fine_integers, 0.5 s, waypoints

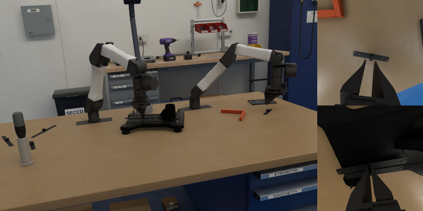R 286 -59 832, -2 0 -100, 33 95 0, 7. L 310 625 816, 0 -2 -100, -62 78 -2, 22. Camera 1686 -300 1251, -94 22 -26, 24 97 -6
28589,-5928,83237,-5159,-30784,18,654,31028,62501,81624,10353,-29623,276,2200

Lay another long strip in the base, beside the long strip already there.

28783,-5978,82637,-5148,-30784,21,0,31090,62482,81639,10310,-29641,290,2202
